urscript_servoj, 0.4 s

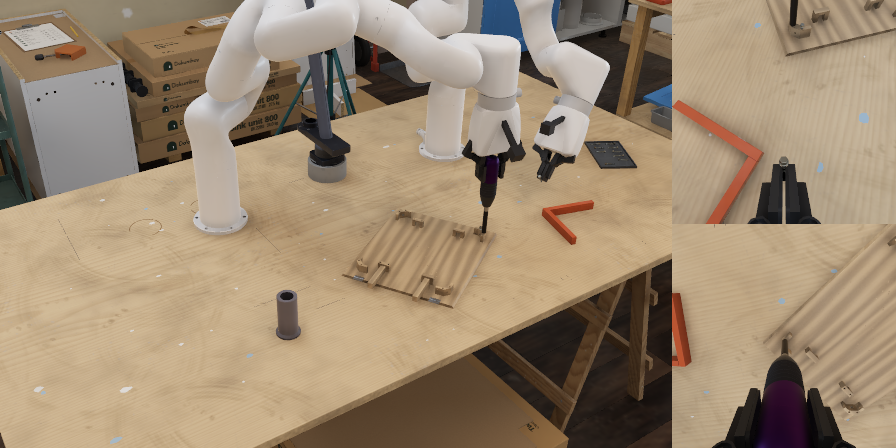R joints 32 28 22 88 -9 65 67, 456 126 191, -1 4 -100, -22 -97 -3, 35. L joints 3 -5 -24 150 46 50 -131, 409 353 96, 15 -56 -82, -97 -26 1, 2. Camera 1516 -923 983, -71 45 -54, 53 85 0
servoj([0.5500, 0.4921, 0.3780, 1.5279, -0.1642, 1.1330, 1.1779]) # right
rq_move(155) # right
servoj([0.0465, -0.0846, -0.4182, 2.6115, 0.7959, 0.8649, -2.2845]) # left
rq_move(250) # left

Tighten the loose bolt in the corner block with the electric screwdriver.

servoj([0.3105, 0.3649, 0.4692, 1.7892, 0.0911, 0.9062, 0.9168]) # right
rq_move(254) # right
rq_move(254) # left
